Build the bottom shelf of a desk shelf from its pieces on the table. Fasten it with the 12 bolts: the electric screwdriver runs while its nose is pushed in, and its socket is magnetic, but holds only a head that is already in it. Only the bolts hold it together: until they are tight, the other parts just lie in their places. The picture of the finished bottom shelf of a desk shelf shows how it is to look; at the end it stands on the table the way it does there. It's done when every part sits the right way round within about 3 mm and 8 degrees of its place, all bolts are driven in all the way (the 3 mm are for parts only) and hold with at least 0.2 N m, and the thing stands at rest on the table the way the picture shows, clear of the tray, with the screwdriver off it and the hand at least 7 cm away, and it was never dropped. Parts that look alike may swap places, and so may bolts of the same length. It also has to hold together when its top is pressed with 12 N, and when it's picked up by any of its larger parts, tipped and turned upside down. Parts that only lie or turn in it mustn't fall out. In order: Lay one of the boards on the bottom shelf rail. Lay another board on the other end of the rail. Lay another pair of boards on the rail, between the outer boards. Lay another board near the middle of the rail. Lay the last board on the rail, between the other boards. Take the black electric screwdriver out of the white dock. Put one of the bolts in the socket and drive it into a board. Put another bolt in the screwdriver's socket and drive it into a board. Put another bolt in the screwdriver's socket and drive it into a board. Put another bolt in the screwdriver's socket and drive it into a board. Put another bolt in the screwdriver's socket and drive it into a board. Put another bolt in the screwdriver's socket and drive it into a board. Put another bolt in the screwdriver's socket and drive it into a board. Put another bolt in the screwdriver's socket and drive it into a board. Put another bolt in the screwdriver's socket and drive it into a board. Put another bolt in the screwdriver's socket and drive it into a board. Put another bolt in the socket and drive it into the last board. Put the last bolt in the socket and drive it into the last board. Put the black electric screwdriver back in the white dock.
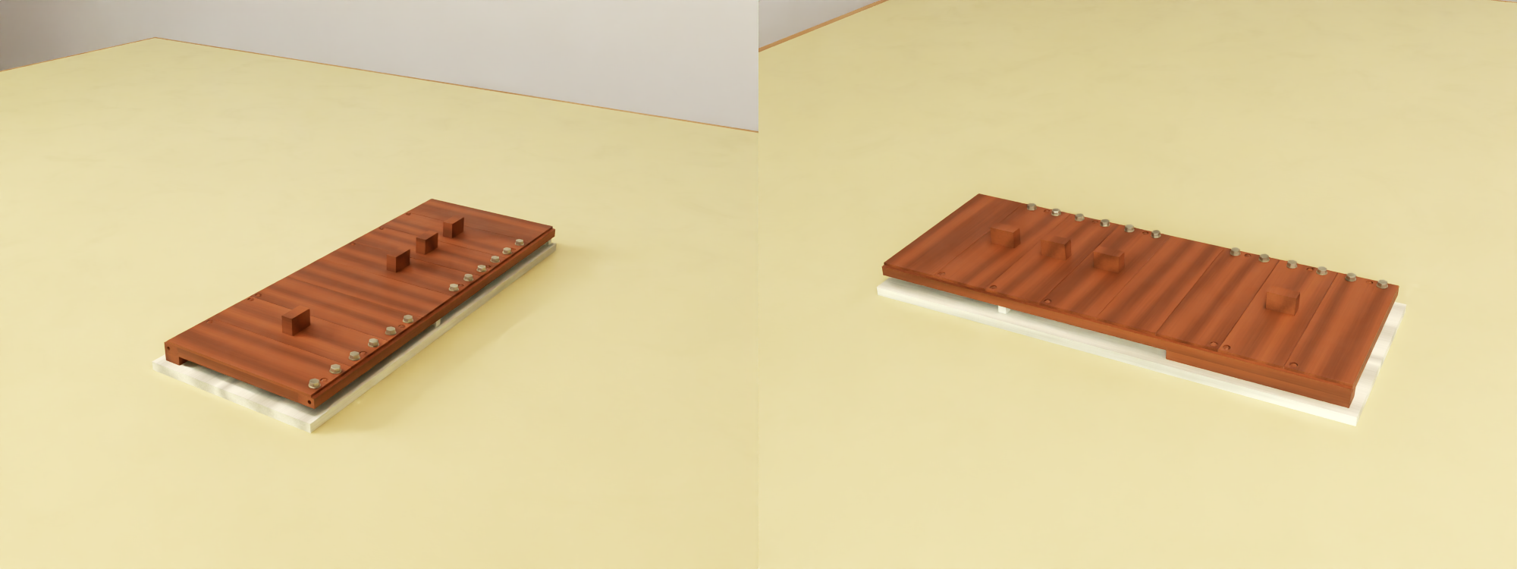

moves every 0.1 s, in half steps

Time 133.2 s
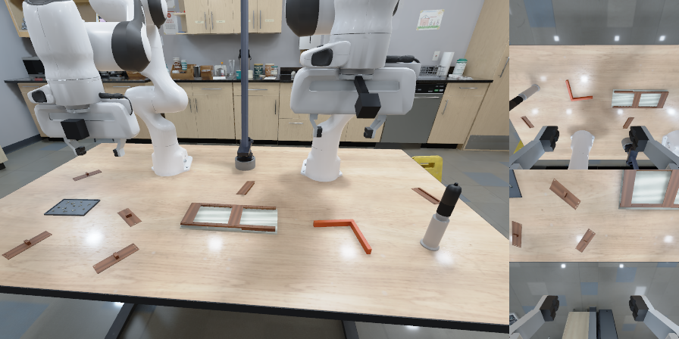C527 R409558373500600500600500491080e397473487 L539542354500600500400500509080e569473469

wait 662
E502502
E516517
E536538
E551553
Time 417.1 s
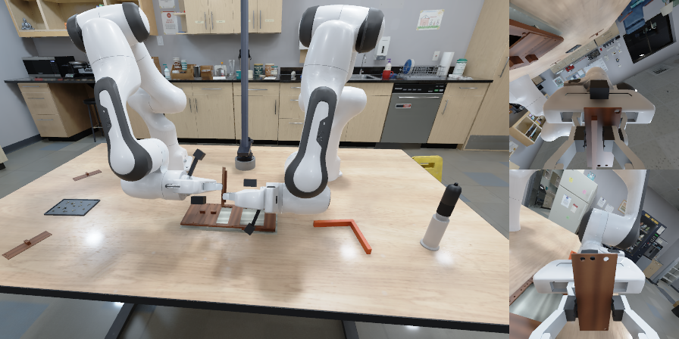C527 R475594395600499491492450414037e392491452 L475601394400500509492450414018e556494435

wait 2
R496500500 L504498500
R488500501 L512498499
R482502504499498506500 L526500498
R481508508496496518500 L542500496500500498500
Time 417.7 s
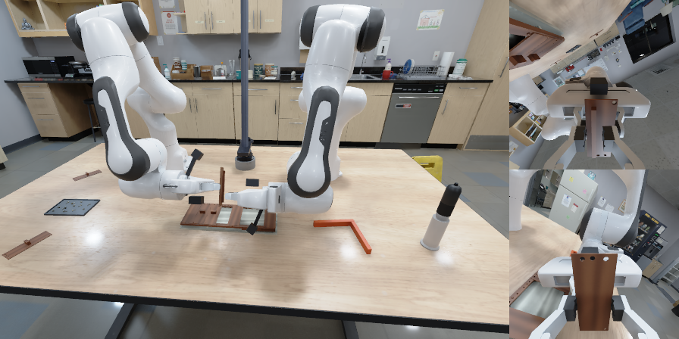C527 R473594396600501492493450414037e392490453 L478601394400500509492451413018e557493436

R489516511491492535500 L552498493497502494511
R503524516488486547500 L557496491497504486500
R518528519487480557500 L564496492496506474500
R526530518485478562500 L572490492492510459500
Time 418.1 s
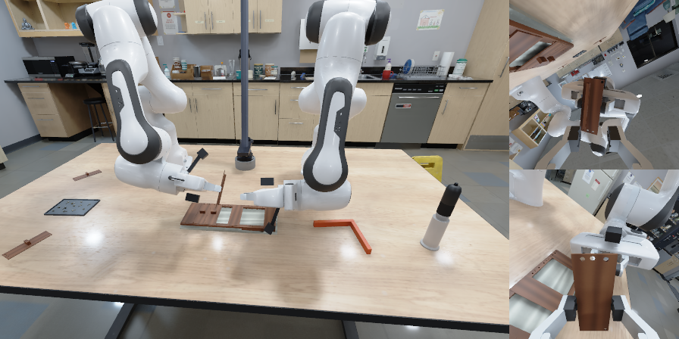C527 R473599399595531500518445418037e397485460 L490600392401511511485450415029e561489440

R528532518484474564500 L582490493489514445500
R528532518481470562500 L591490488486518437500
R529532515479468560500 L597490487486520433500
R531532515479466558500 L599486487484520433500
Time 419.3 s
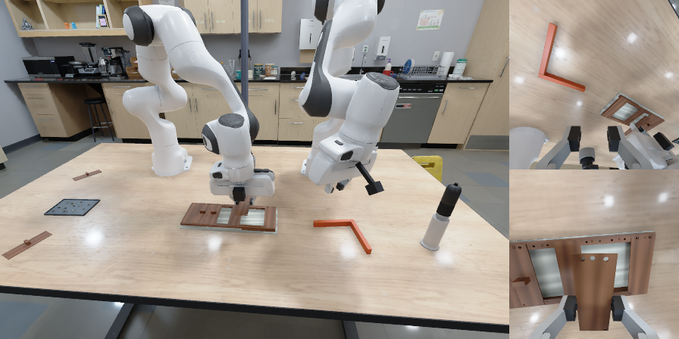C527 R489619409506599509599495485037e427489465 L553591384486599508413492452029e572472476

R509536505495490510500 L555490491486512475500
R504528504498494504500 L536496493490506483500
R502518502 L518498494493504491500
R502506500500500500500
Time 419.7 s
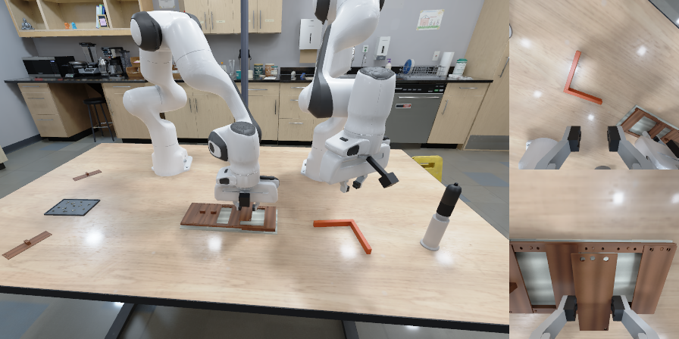C527 R491625409501600508600500491037e431493463 L562589382499600501409500458029e574471479

L502500500
hold
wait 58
R500502500
R500508500
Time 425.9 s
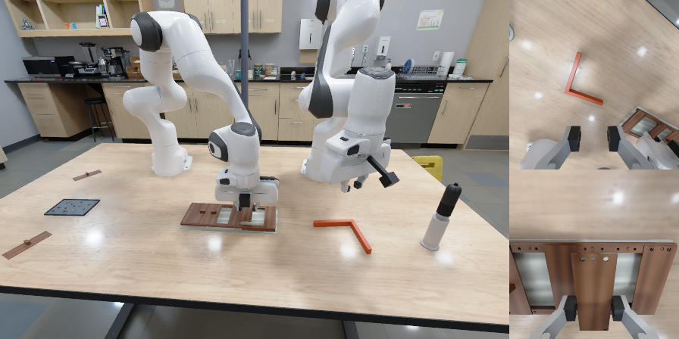C527 R491626409501600507600500490037e431493463 L562589382500600500409500458029e574471479

R500514502
R498516502
R498516502
R498514502
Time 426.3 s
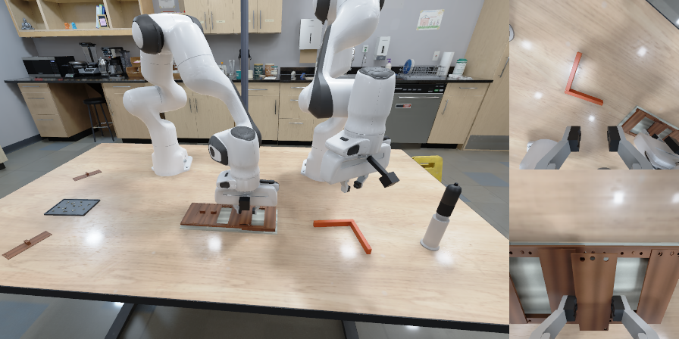C527 R490629410501600508600500490037e432494462 L562589382500600500409500458029e574471479

R500510500
R502504498
R502504498
R500502498
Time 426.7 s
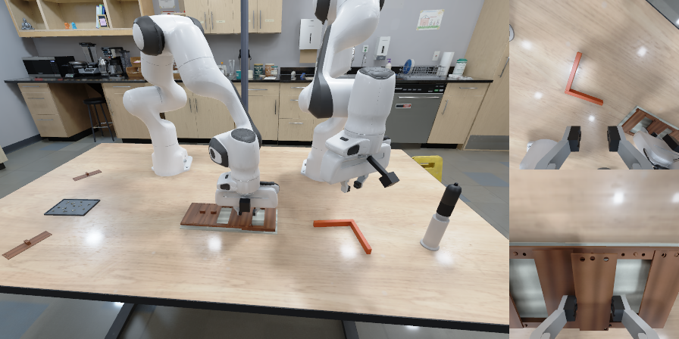C527 R491630409501600507600500490037e433495461 L562589382500600500409500458029e574471479

R500502498
R500500498496500500500
R498502498494500501500
R498504498490500501500
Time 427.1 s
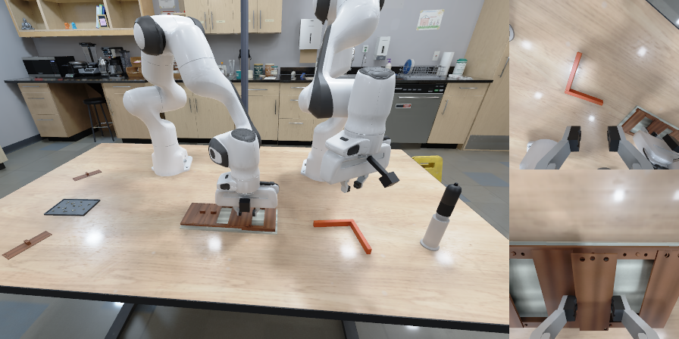C527 R490631409500600505600500490037e433495462 L562589382500600500409500458029e574471479

R500504498490500503500
R502504500495500510500
R500502500499500516500
R500502500501500516500
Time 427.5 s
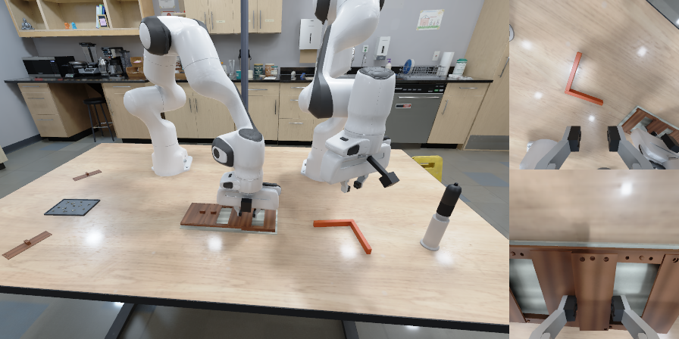C527 R490631409492600502599508490037e437496464 L562589382500600500409500458029e574471479

R500502500499500512500
R500500500501500508500
R502500500
R500502500500500502500
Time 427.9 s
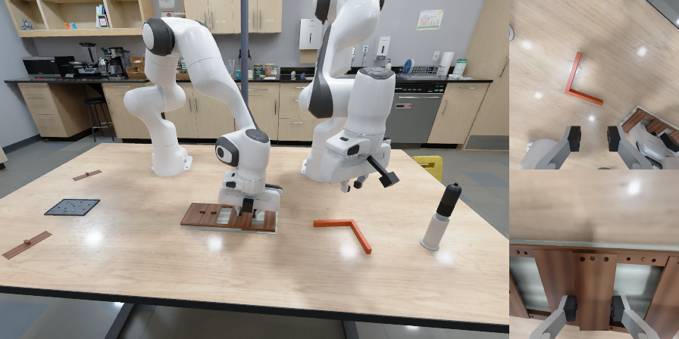C527 R490631409487599502599513490037e438497465 L562589382500600500409500458029e574471479

hold
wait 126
R500502502500500500514
R500502502500500500508
hold
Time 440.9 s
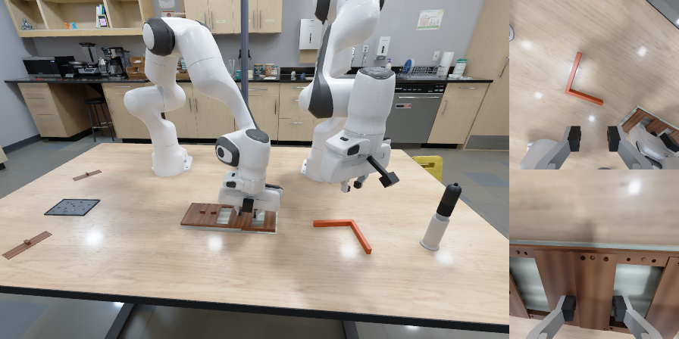C527 R490631409487599502599513490049e439497465 L562589382500600500409500458029e574471479

R502500500
hold
hold
hold
R500496500
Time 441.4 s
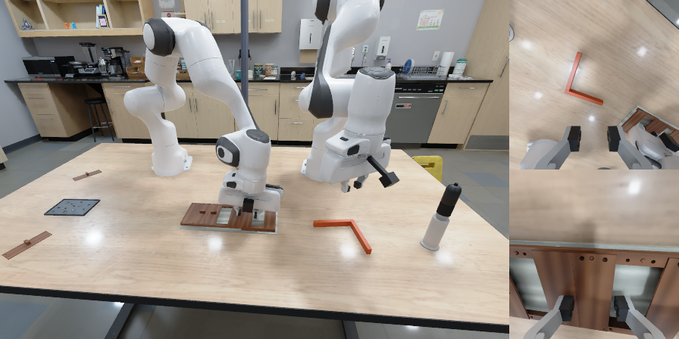C527 R491631409487599502599513490045e439497465 L562589382500600500409500458029e574471479

R498492498
R498486500
R500486500
R502488502
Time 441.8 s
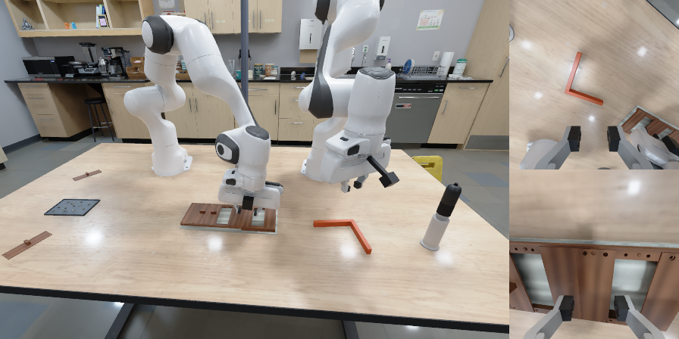C527 R491629409487599502599513490045e438496466 L562589382500600500409500458029e574471479

hold
hold
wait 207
R500498500
R500492498
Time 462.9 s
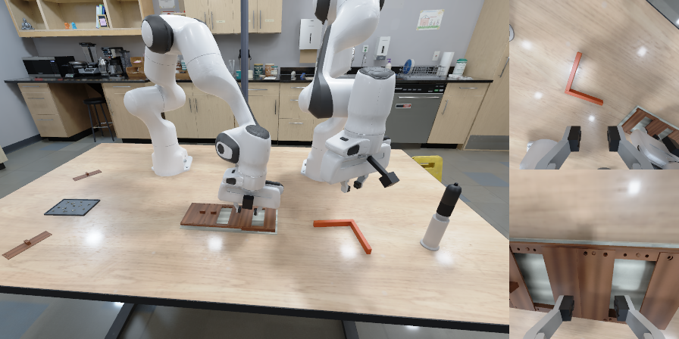C527 R491628409487599502599513490045e437495466 L562589382500600500409500458029e574471479

R498482498500500500479
R490468497500502500500
R476462498500508500500
R451470494498516500500
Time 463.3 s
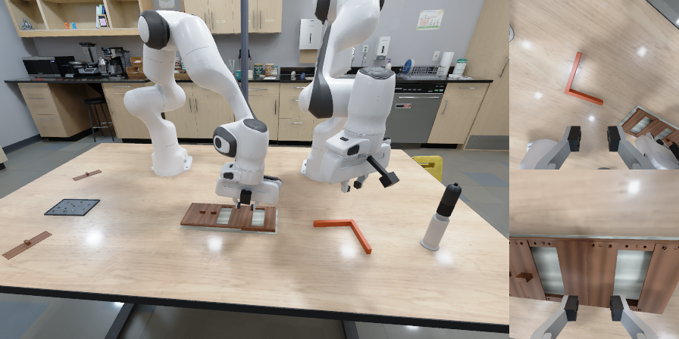C527 R488623409487599502598513488028e434491468 L562589382500600500409500458029e574471479

R429484488496524498500
R410494484496530498500
R398498483498534498500
R392498486498536498500
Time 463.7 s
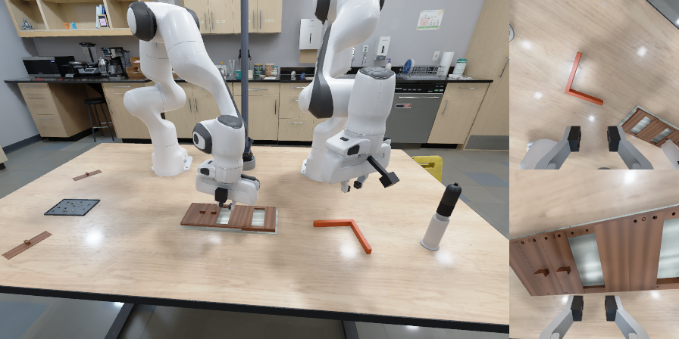C527 R471620406489599501594511467024e427486470 L562589382500600500409500458029e574471479

R388498484496536500500
R390498482496534500500
R392500480498534498500
R392498480498536498500
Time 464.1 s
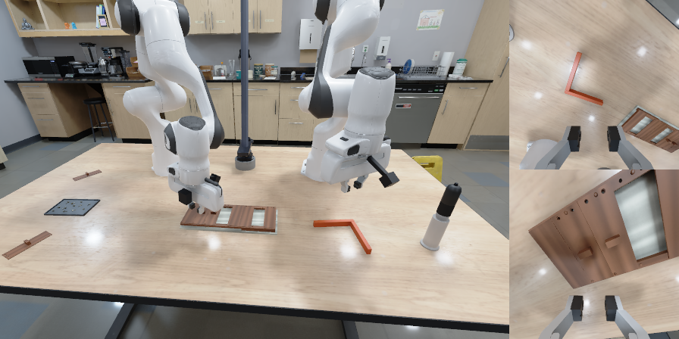C527 R447620402491600501582508444024e419483470 L562589382500600500409500458029e574471479

R392496484498536500500
R392496486496536500500
R392496486496536498500
R392498488498534498500
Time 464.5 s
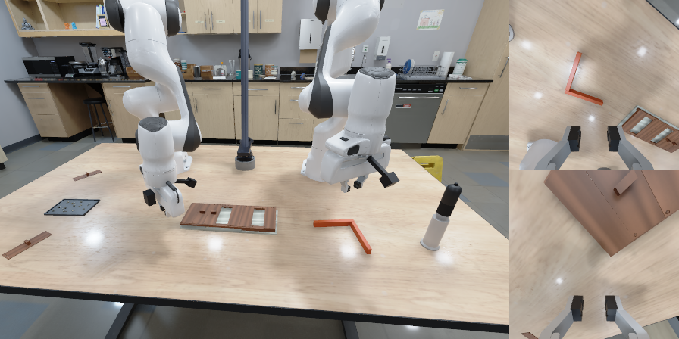C527 R424619399493600501564506424024e411481470 L562589382500600500409500458029e574471479

R390496486498534498500
R390496484498536500500
R390496482498536500500
R392498482498536498500
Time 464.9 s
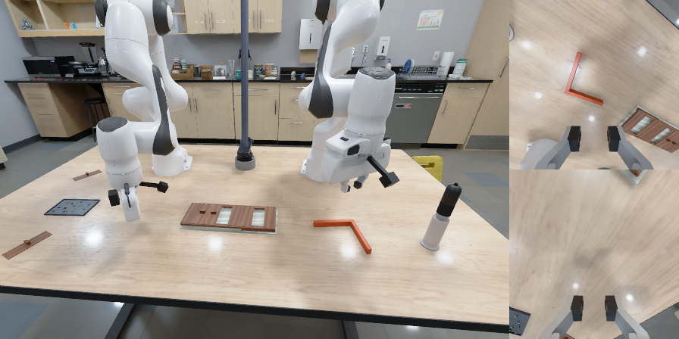C527 R401618395494600501542504410024e405480469 L562589382500600500409500458029e574471479

R392500484498536498500
R392500484498536500500
R392500482498534500500
R392500482498534498500
